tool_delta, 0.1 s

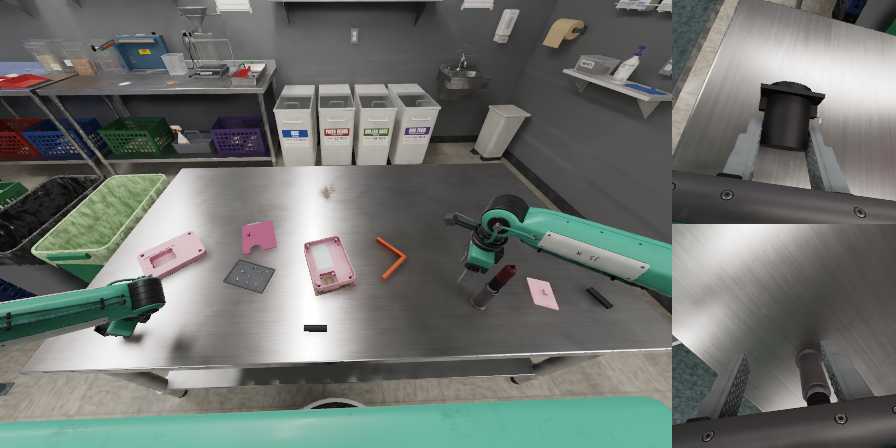R 356 543 352, 0 100 0, 47 0 88, 66. L -603 650 249, -73 68 -4, -8 -3 100, 39. Base. Camera 699, 0 71 70, 100 0 0

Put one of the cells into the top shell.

R500500500 L492504476499500482487
